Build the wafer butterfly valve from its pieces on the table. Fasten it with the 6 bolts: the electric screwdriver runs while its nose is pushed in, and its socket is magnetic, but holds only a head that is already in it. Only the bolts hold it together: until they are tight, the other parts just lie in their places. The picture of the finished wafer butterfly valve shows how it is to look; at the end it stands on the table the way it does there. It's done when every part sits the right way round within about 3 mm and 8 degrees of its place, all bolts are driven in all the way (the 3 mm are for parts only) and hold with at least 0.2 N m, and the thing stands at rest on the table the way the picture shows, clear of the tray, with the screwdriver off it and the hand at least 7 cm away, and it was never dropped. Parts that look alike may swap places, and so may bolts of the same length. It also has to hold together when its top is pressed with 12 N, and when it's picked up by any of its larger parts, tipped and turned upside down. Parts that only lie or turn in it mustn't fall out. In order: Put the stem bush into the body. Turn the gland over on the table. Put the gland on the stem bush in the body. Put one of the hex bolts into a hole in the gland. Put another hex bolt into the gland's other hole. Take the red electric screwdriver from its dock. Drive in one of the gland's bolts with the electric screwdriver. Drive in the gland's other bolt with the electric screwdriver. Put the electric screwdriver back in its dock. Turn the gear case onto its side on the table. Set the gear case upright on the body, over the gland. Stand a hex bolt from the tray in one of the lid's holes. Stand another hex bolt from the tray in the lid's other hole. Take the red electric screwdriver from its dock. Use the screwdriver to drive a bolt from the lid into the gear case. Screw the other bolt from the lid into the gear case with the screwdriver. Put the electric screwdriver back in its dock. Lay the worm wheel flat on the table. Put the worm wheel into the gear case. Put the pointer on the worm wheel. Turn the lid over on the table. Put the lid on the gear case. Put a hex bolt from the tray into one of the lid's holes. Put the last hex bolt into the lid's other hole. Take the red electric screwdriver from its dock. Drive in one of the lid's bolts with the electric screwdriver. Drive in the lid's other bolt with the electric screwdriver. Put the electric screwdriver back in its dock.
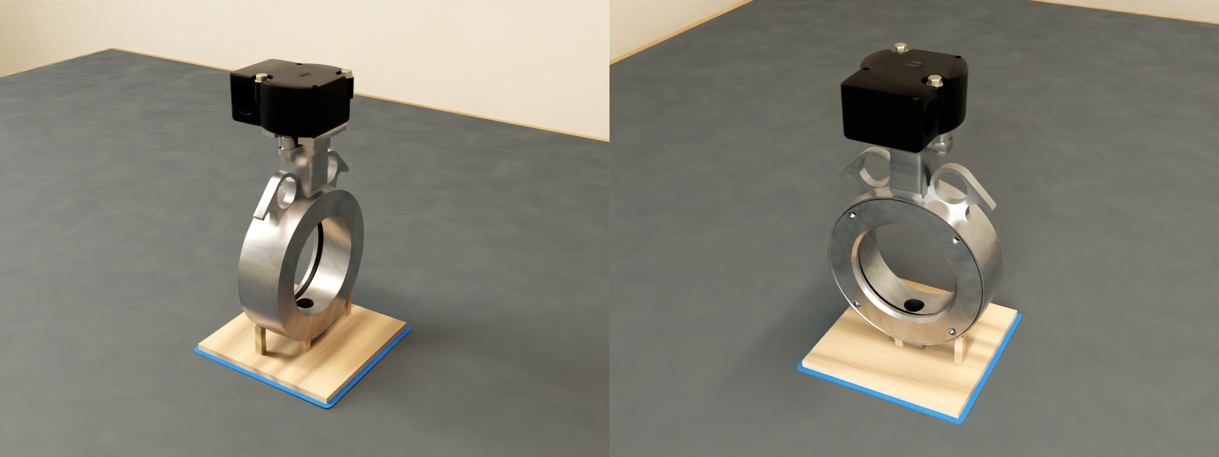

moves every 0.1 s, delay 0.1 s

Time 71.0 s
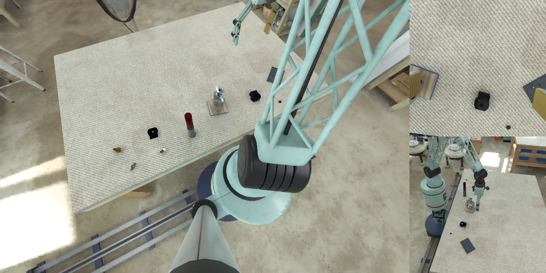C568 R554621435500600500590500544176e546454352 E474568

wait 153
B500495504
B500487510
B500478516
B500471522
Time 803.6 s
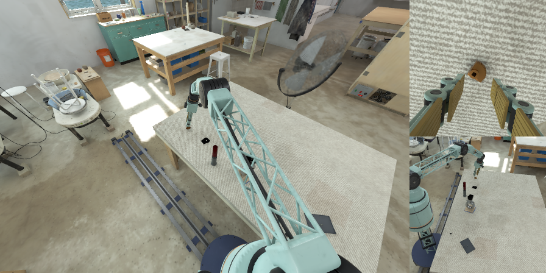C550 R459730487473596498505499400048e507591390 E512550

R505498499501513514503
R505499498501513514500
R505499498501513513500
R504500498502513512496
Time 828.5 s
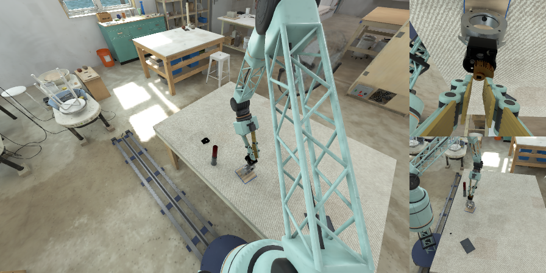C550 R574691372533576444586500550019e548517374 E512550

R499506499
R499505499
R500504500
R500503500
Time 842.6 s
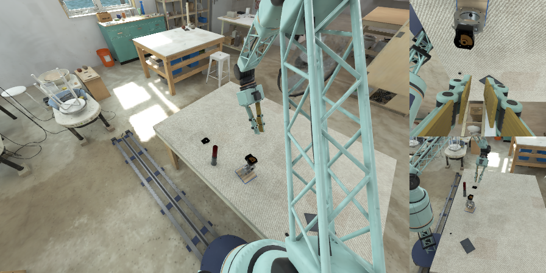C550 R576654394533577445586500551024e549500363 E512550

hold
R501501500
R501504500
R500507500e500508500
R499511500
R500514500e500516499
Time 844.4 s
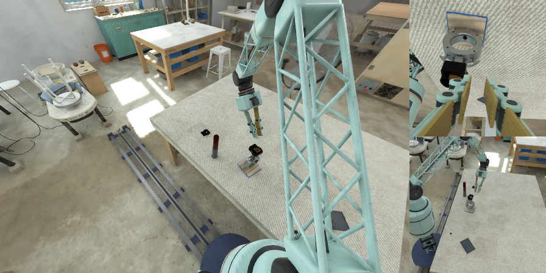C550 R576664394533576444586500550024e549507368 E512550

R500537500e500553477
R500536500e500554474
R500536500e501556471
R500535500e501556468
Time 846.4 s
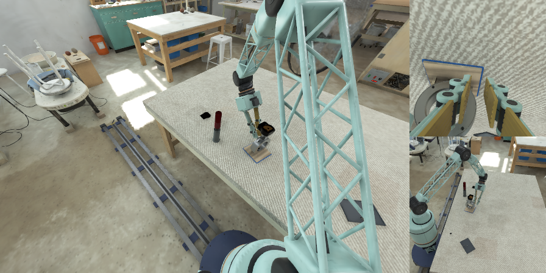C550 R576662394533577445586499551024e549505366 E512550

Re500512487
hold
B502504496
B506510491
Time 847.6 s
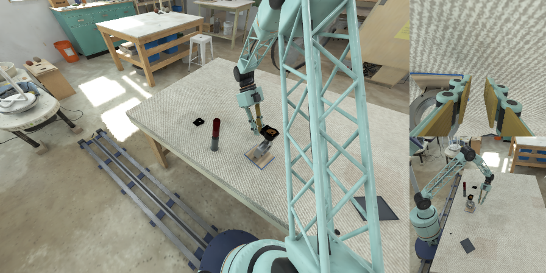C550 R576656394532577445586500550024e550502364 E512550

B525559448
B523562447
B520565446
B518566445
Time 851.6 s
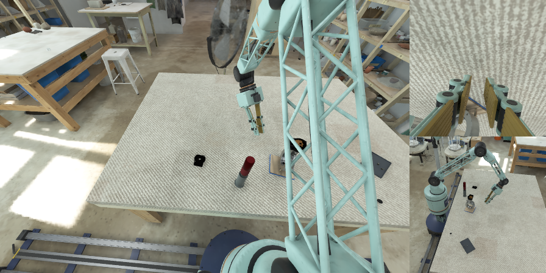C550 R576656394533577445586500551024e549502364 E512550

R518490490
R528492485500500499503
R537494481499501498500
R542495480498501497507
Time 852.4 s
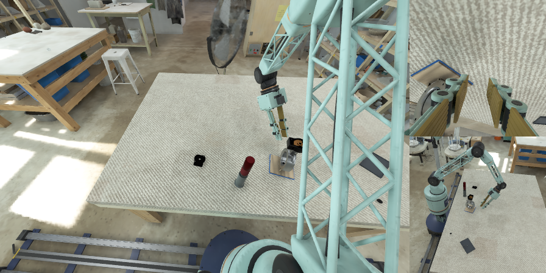C550 R605650380534573441588498548035e566496358 E512550

R545497480497501496500
R545497479496500496505
R544497477496500496500
R542497475496500496504
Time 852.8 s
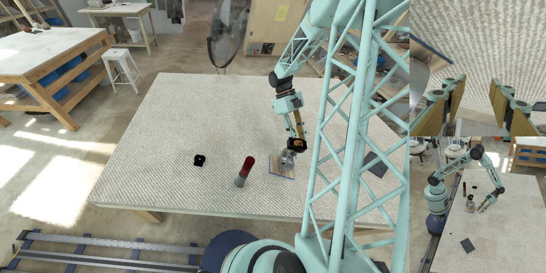C550 R625649371536569437588497546044e578496356 E512550

R540498474496500496500
R539502474496500496505
R539505472496500496500
R539506470496500497504
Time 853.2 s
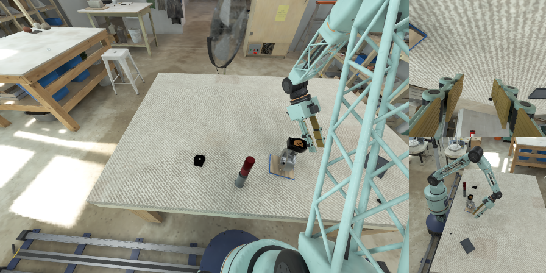C550 R643649360537564433589496545052e589497354 E512550

R538507469496500498500
R538508468496500498505
R537509467496500498500
R535510467496500498504
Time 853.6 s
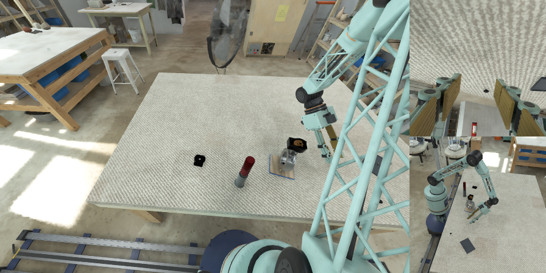C550 R659653346537559429590497544060e602500352 E512550

R534510466497499499500
R533511465497499499505
R532510462497499499500
R530510462497499499500
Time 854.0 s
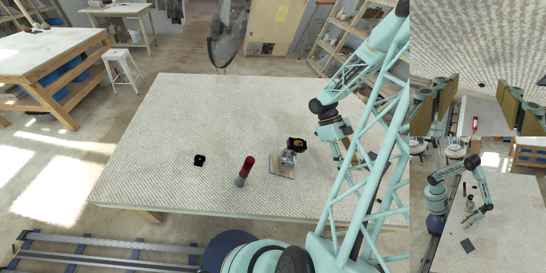C550 R674657330537556426590498543068e615504348 E512550

R528509462497500499500
R525510465
R520510470499499500500
R514509477499499500504
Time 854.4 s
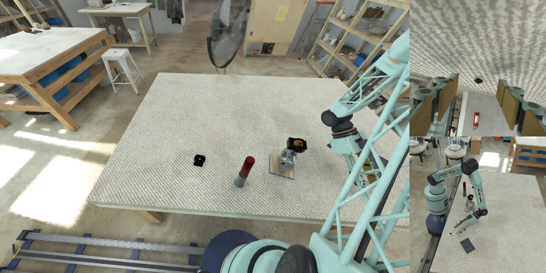C550 R686661314536553424590500543068e628507343 E512550

R508509487
R504508494500499499500
R501505498500499499497
hold
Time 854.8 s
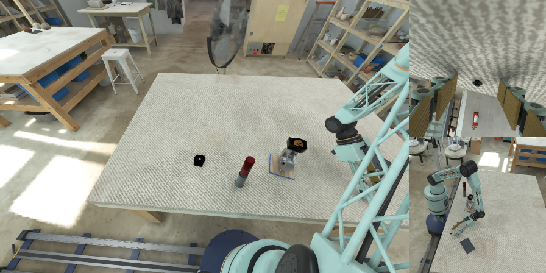C550 R689665309537553423590500543072e633509341 E512550

hold
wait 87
R501501500501500500497
R502497499503502502496
R503492499505505505506
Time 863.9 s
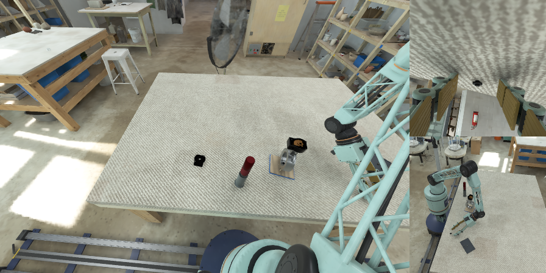C550 R689665309537553424590500544069e633509341 E512550

R503490498507509507500
R503492497510511509500
R504494497512511509500
R504494497512512509495
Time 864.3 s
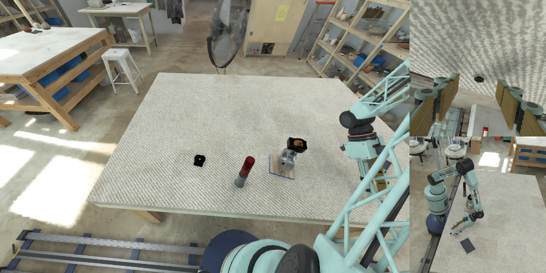C550 R690661308524563426594505534066e637502331 E512550

R504494497513511508500
R504494496514511507497
R502494495515511505500
R503495495515511504497
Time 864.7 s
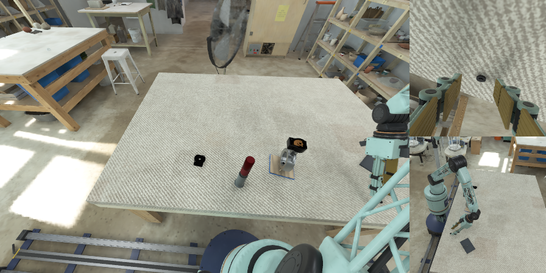C550 R692659307507576435597510521058e642494317 E512550

R502494495516510503500
R502495495516510503497
R502495495516510501500
R503496496517510499500
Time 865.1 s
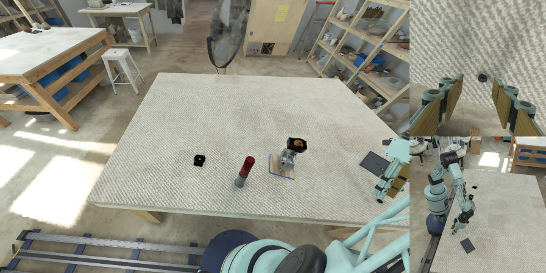C550 R693656304493589455599512507053e644485302 E512550

R501495495516510498500
R501495494516510497495
R500495495516510496500
R501495495515510494497
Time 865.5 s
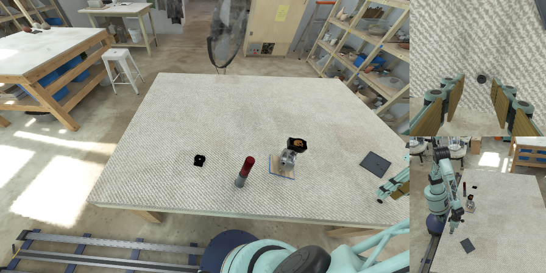C550 R693655302491597478600508495048e643476287 E512550

R501496495513509493500
R501496494511508494500
R501498495507505496500
R501502496503502498500
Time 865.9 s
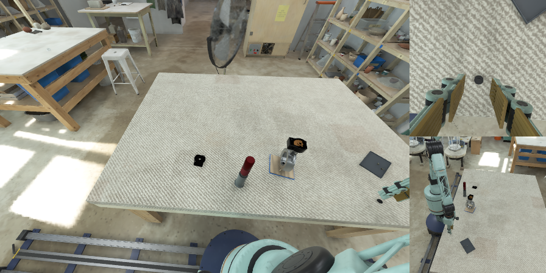C550 R694653300499600498598501482045e638469275 E512550

R501503499
hold
R500501500
hold
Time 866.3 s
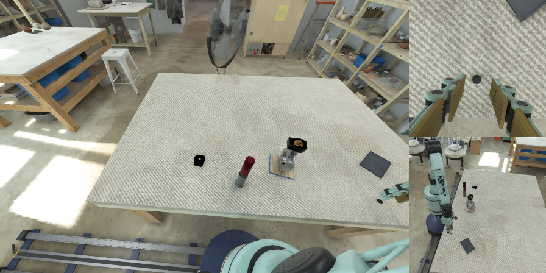C550 R694653299500600500598500480045e638468273 E512550

R500500500
hold
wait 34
R500501500500500500494
R500507500
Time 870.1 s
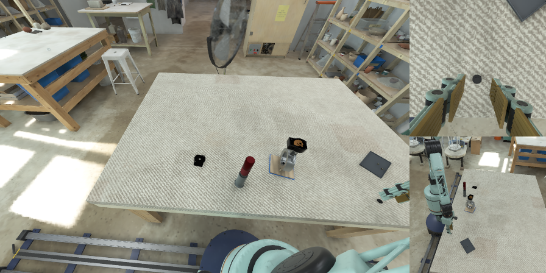C550 R694653299500600500598500481045e638468273 E512550

R499514500500500500489
R499517499
R499515499
R499511500
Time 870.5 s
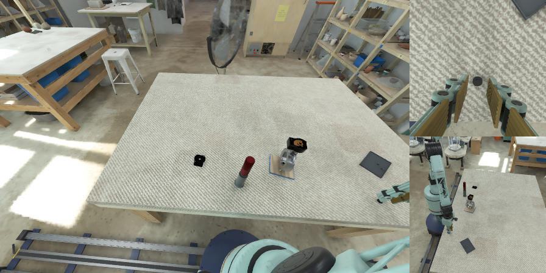C550 R694658299500600500598500481034e642471275 E512550

R500508500
R500506500
R500505500
R500504500
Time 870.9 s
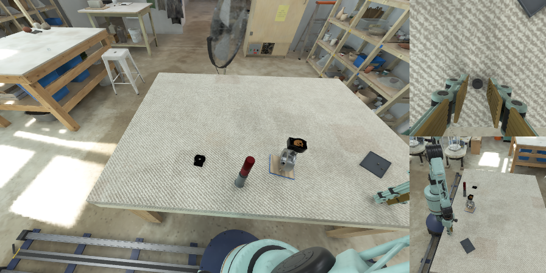C550 R694663299500600500598500481034e644473276 E512550

R500503500
R499502500
R499501500
R500502500
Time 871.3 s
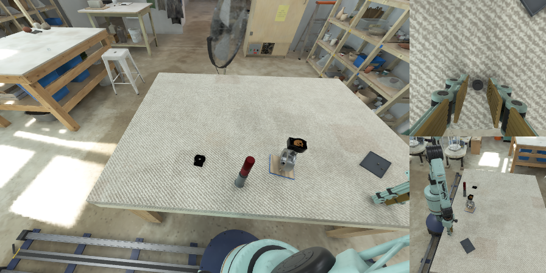C550 R694664299500600500598500481034e645474277 E512550

hold
R500501500
R500501500
R500501500
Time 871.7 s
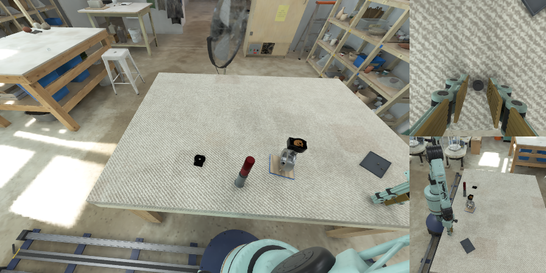C550 R693664299500600500598500481034e646474277 E512550

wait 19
R500500500500500500477
hold
hold
hold
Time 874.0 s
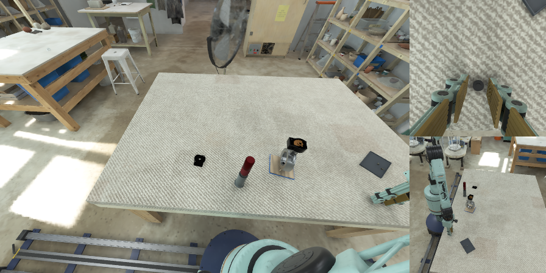C550 R693665299500600500598500481034e646475277 E512550

hold
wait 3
R500500500500500500490
hold
hold
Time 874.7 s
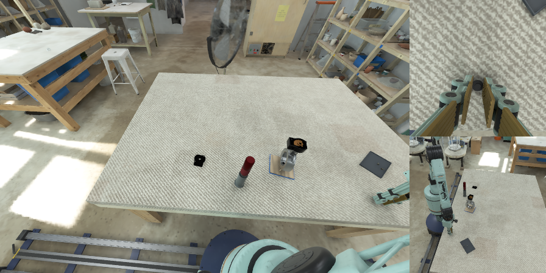C550 R693665299500600500598500481018e646475277 E512550

hold
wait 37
R500494500
R500486500
R500473500500498500500
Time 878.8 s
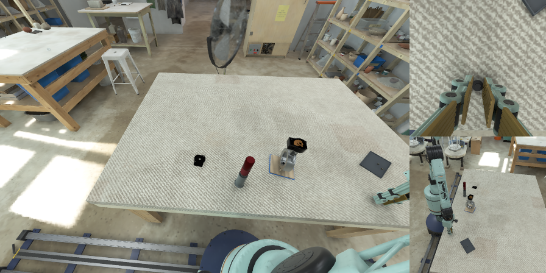C550 R693664299500600500598500481018e645474277 E512550

R500462500500496501500
R500453499500492501500
R501452499500487501500
R500454500500483501500
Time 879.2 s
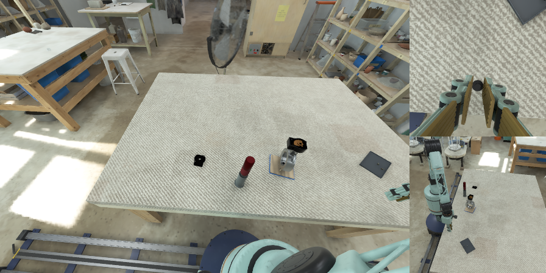C550 R694648299501600501599499487018e634465271 E512550

R500457501499482501500
R498459501499482501500
R497460502499482501500
R494462503500482501500
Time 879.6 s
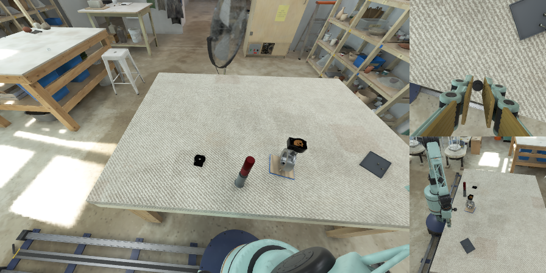C550 R693629299501600501599499514018e621456265 E512550

R490464505500482501500
R485469508499483501500
R479476511499484501500
R472484514500484501500
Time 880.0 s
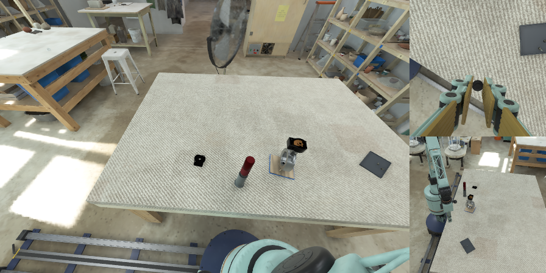C550 R689613301501600501592499539018e609450262 E512550

R465489516500483501500
R463492517500482501500
R463496517500482502500
R463499517501482503500
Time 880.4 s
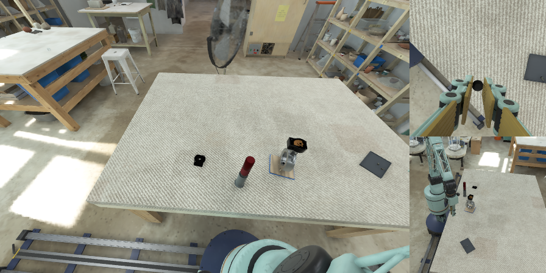C550 R675607307502600500579499562018e597446261 E512550

R462500517501482503500
R462499517501482502500
R462499519501482502500
R462500520501482502500
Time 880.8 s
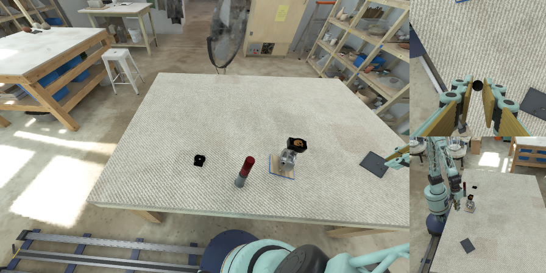C550 R659606315501600500559500581018e588443262 E512550

R463501519501482502500
R463502518501482502500
R463502518501482502500
R462501517501481502500
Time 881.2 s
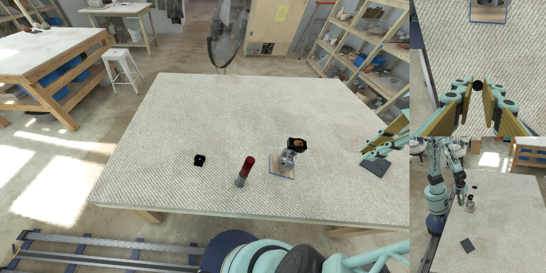C550 R642607323502600499535500594018e580442263 E512550

R462501517501481503500
R462500517501482503500
R462500518501482503500
R460500518501483503500
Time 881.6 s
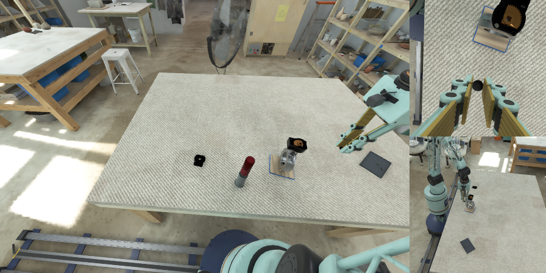C550 R626607331502600499507501600018e573441263 E512550

R457501519501484503500
R459501519501487502500
R464502517501491502500
R472504513
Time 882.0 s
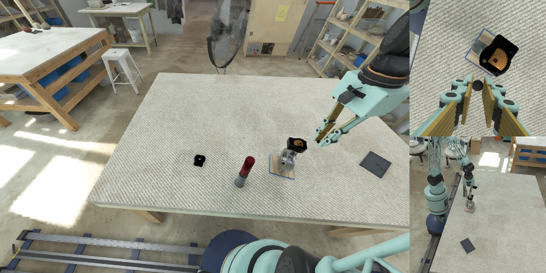C550 R608607339502600499483502599018e567440265 E512550

R480508509501498504500
R488510506501499503500
R495511503
R499508500
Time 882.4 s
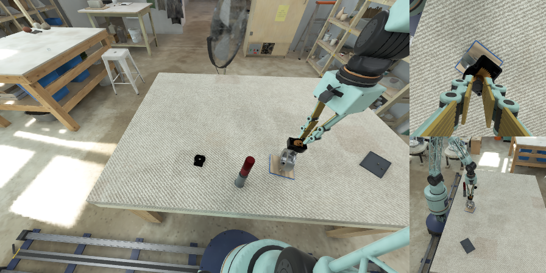C550 R599610343500600499478501598018e566441268 E512550

R500504500
hold
hold
hold
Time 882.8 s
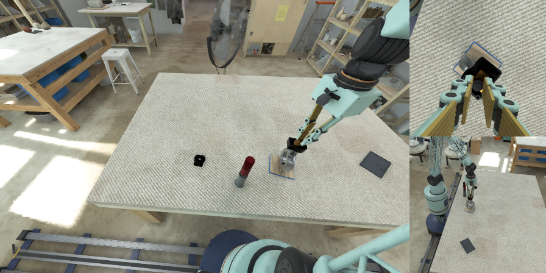C550 R599612343499600500479500598018e566441270 E512550

hold
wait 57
R501502500
R501504500
R500504499
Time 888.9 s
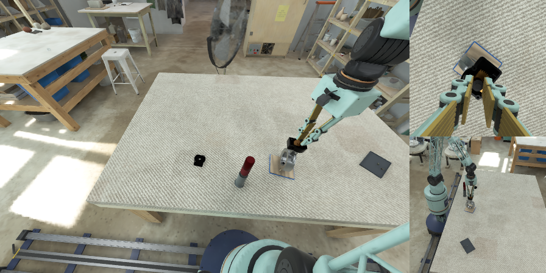C550 R599612343499600500478500598018e567441270 E512550

R500502499
hold
R501501500
hold
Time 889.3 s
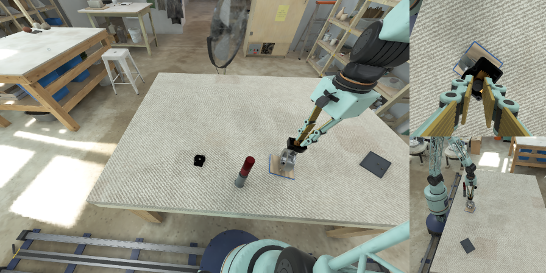C550 R599613343499600500479500598018e567442271 E512550

R500501500
R500501500
hold
R500501500
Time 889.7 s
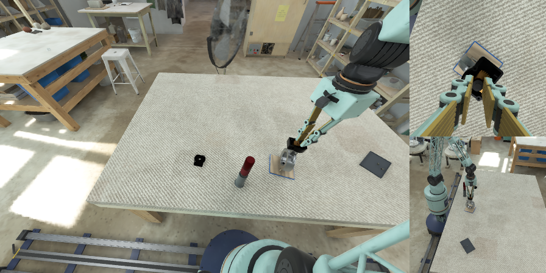C550 R599614343500600500479500598018e567442271 E512550

hold
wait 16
R500501500
R500502500
R500502500
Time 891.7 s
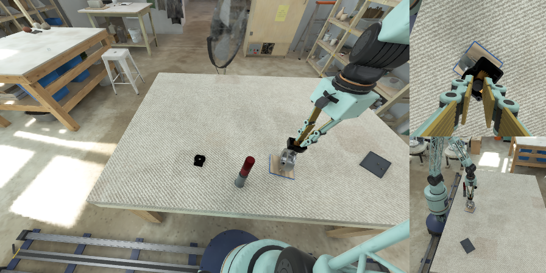C550 R599614343500600500479500598018e567442271 E512550

R500502500
hold
R500502500
R500502500
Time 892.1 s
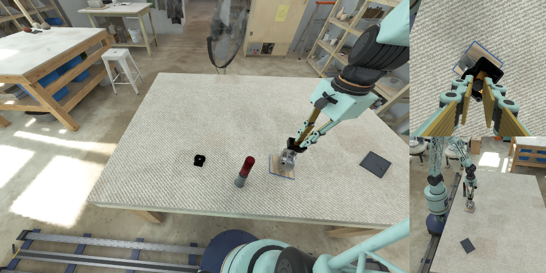C550 R599615343500600500479500598018e568442272 E512550

hold
R500501500
hold
hold
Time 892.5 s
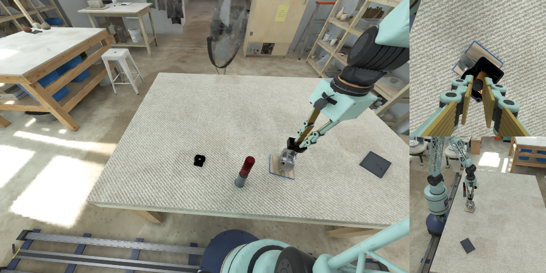C550 R599616343500600500479500598018e568442273 E512550

hold
hold
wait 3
R500501500501500500515
R500500500501500500509
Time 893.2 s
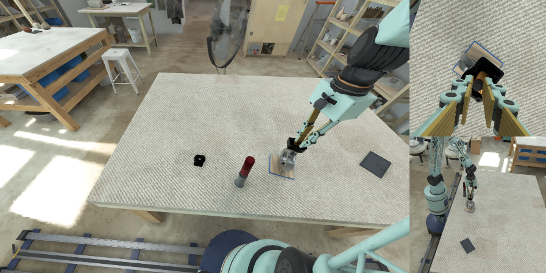C550 R599616343500600500479500598018e568442273 E512550

hold
hold
hold
hold
